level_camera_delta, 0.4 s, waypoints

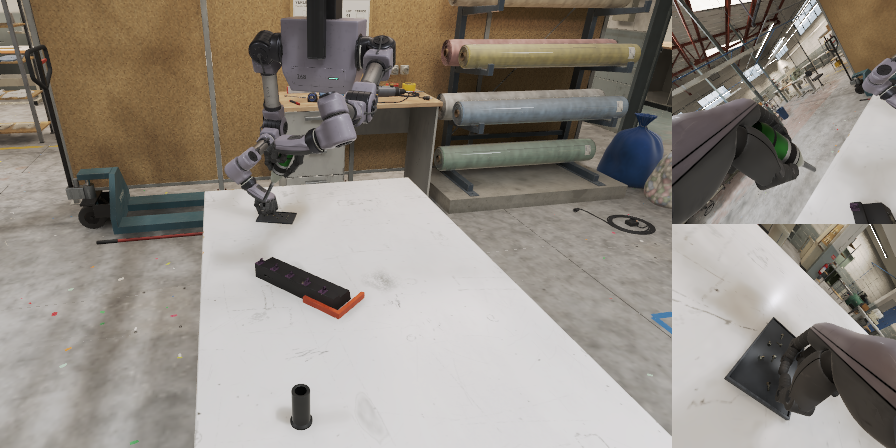R -260 818 1683, 3 99 -10, 99 -4 -10, 0, tips 15 40 108, 21 51 109, 5 44 66, -12 42 59, -27 39 54. L -148 448 1223, -40 90 17, 85 44 -29, 29, tips 15 -24 124, 22 -68 125, 5 -67 125, -12 -43 56, -28 -40 51. Base. Camera 831, 1 45 89, 100 -2 0

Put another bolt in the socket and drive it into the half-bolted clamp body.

R500484500t501504499i500496498m500500500r500500500l500500499 L500499500500500500485t504467488i500517495m499515494r500500500l500500500 B500500500
